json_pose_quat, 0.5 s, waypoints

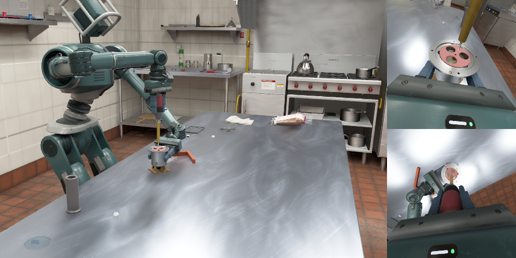R 477 -184 259, 1 -1 -100, -34 -94 1, 35. L 477 -189 60, -8 -95 -30, -100 8 1, 63. Base. Camera 1100 -1589 553, -31 92 -24, 95 32 1
{"right": {"position": [0.477, -0.184, 0.259], "rotation": [0.005, 0.985, -0.174, 0.006], "gripper": 0.035}, "left": {"position": [0.477, -0.189, 0.060], "rotation": [0.435, 0.549, -0.591, 0.400], "gripper": 0.063}, "base": [0.000, 0.000, 0.000]}

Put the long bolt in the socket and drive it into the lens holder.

{"right": {"position": [0.478, -0.184, 0.253], "gripper": 0.000}, "left": {"gripper": 0.053}}
